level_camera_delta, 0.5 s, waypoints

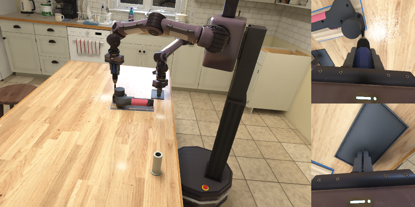R 89 710 1423, 0 100 0, 79 0 62, 2. L -214 521 1313, 3 99 11, -96 0 29, 33. Base. Camera 725, 4 48 87, 100 -9 0

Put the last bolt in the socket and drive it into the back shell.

R500502501500500500498 L500512500500500500467 B500500500
